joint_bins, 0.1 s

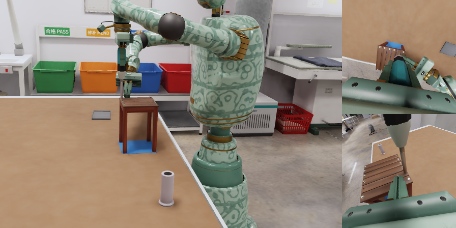R joints 90 26 -105 103 -103 16 -6, 465 91 214, 15 86 -49, 99 -17 1, 2. L joints 111 28 -88 92 -119 122 24, 492 120 355, -1 0 -100, 2 -100 0, 34. Torso joints 326. Base. Camera 620 1620 588, -21 -94 -28, -98 21 5

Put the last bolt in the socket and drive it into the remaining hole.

128 128 128 128 129 128 128 0 131 127 128 125 129 131 125 0 128 128 128 128
